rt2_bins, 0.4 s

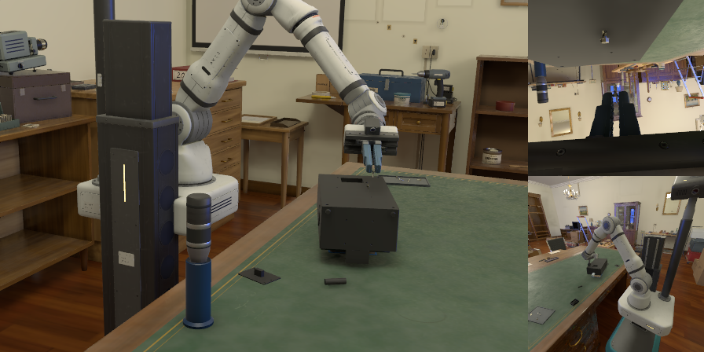R -156 -580 180, -86 -34 -38, 37 -93 0, 6. Base. Camera -1401 -920 461, 88 41 -24, 43 -90 3

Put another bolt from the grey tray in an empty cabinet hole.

0 121 129 112 128 128 128 255 128 128 128
